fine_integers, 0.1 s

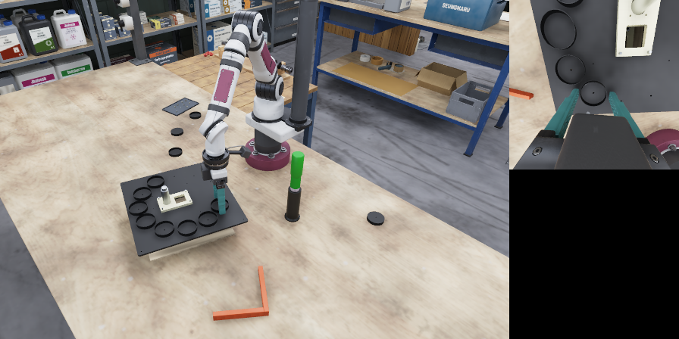R 352 165 102, -1 0 -100, -43 -90 0, 59. Camera 798 796 810, -54 -58 -61, -74 67 1
35188,16491,10233,30591,-6996,-100,5858

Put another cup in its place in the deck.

34986,15593,11672,30620,-6864,-99,6558
